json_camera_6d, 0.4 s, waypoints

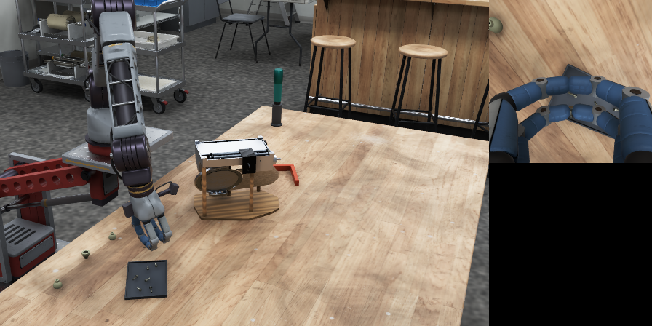R -218 197 1437, 14 87 47, 57 31 -76, 0, tips 18 -7 129, 18 5 129, -18 9 131, -18 -9 131. Base. Camera 825, 2 -92 -40
{"arm": {"position": [-0.218, 0.197, 1.437], "rotation": [0.810, -0.370, 0.454, 0.570, 0.315, -0.759], "gripper": 0.000, "thumb": [0.018, -0.007, 0.129], "index": [0.018, 0.005, 0.129], "middle": [-0.018, 0.009, 0.131], "ring": [-0.018, -0.009, 0.131]}, "base": [0.000, 0.000, 0.000]}

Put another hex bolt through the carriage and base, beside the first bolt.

{"arm": {"position": [-0.190, 0.145, 1.446], "rotation": [0.490, -0.534, 0.689, 0.865, 0.196, -0.463], "gripper": 0.000, "thumb": [0.018, -0.002, 0.126], "index": [0.018, -0.002, 0.125], "middle": [-0.018, -0.002, 0.124], "ring": [-0.018, 0.002, 0.125]}, "base": [0.000, 0.000, 0.000]}
